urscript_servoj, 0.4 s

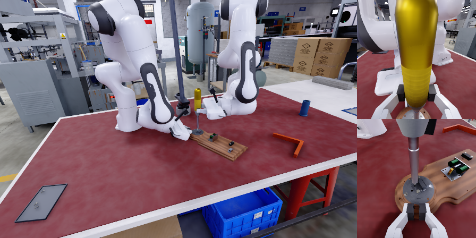R joints 0 26 28 155 118 51 -4, 308 -65 41, 0 89 -46, 100 0 0, 8. L joints 36 20 -6 151 106 90 10, 306 -8 156, -26 -97 1, -97 26 0, 33. Camera 1099 -320 519, -87 22 -44, 28 96 -6
servoj([0.0038, 0.4474, 0.4928, 2.7047, 2.0625, 0.8877, -0.0734]) # right
rq_move(229) # right
servoj([0.6221, 0.3411, -0.0992, 2.6323, 1.8436, 1.5701, 0.1762]) # left
rq_move(148) # left

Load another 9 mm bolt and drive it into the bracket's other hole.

servoj([0.0077, 0.4629, 0.4872, 2.6990, 2.0681, 0.8833, -0.0856]) # right
rq_move(226) # right
servoj([0.6222, 0.3480, -0.0983, 2.6288, 1.8452, 1.5695, 0.1735]) # left
rq_move(255) # left
